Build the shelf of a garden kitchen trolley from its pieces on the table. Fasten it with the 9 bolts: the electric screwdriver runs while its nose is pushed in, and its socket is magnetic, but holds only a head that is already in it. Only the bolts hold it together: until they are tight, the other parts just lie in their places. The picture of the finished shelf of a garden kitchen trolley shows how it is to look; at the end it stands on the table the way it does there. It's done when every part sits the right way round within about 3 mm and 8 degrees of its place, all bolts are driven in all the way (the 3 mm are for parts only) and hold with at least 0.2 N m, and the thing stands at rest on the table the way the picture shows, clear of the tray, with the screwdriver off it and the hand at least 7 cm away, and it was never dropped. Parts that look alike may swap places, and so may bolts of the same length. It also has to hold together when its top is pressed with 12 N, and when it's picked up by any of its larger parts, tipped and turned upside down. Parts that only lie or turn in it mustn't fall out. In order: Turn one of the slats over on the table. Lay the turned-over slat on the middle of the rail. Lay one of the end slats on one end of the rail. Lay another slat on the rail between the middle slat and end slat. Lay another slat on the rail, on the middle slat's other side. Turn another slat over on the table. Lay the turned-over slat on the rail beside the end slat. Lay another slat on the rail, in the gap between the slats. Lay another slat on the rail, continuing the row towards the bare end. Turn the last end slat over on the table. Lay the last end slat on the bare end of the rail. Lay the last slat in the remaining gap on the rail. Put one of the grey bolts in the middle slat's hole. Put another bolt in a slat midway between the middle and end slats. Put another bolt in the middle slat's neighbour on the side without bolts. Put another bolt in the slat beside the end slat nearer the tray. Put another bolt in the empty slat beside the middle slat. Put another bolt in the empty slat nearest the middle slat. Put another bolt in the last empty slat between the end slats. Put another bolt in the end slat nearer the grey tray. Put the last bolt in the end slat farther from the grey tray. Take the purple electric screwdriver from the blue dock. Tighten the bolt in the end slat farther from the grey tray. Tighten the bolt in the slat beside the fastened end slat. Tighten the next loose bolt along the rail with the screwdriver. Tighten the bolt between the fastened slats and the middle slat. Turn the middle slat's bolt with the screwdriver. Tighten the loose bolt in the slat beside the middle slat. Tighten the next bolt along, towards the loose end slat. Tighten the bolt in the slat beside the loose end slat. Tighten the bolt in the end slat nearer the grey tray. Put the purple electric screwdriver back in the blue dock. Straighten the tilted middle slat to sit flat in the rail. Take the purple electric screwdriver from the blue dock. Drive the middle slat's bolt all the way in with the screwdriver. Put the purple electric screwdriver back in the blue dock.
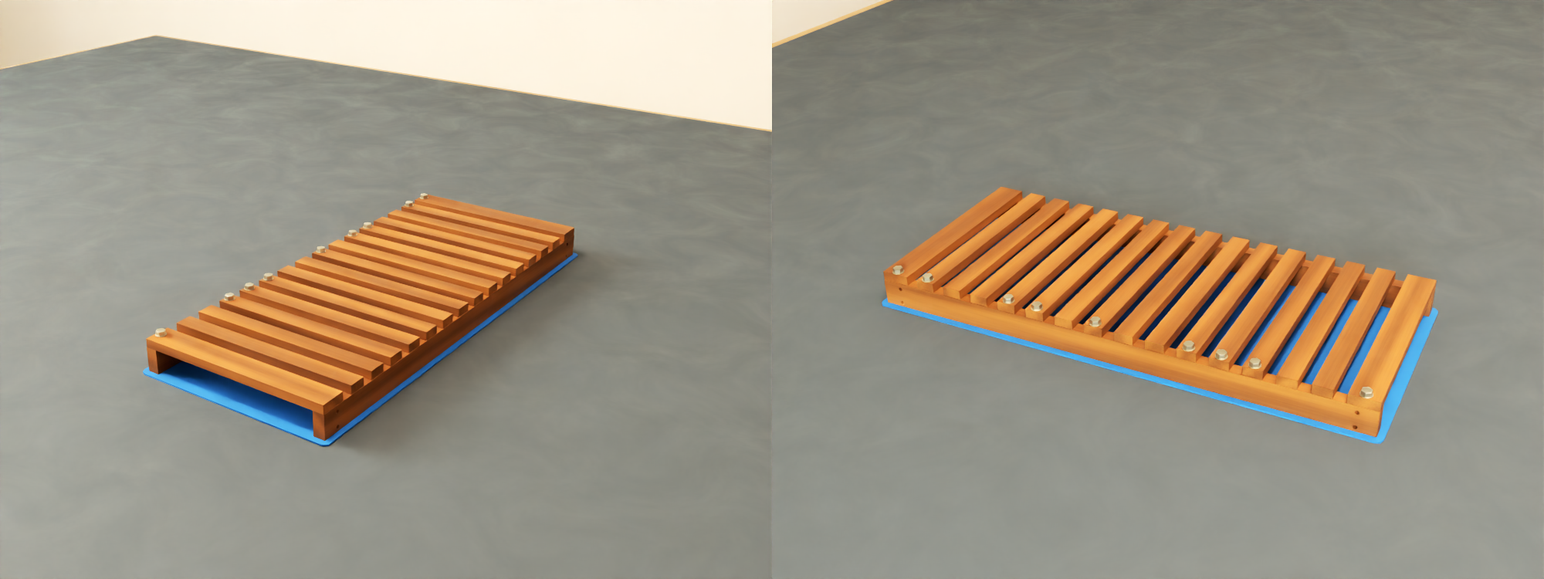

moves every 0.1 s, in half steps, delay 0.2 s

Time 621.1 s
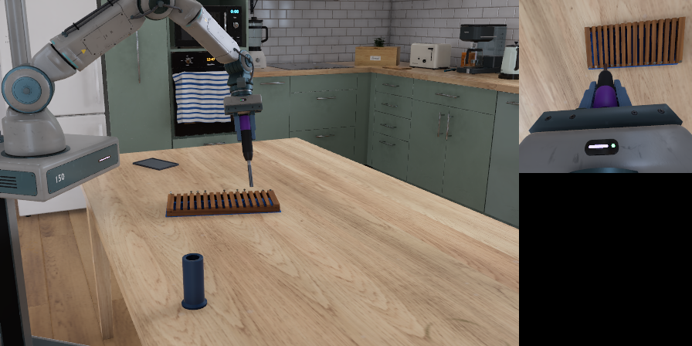C515 R490586656506593463401501486031e433489624

hold
R500496500500500500500
R500498500
hold
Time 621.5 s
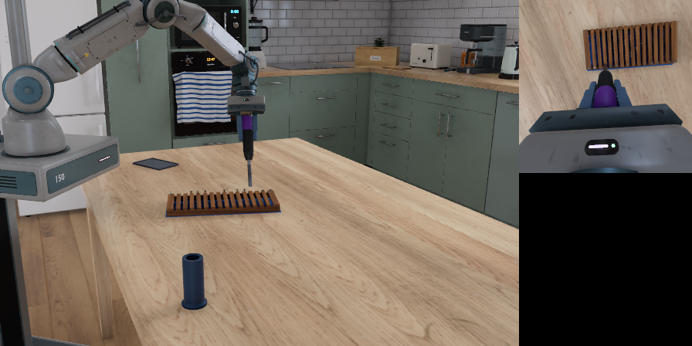C515 R490586656504592460401499488031e434490625

hold
hold
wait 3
R504498498502502504500
R511498494506504514500
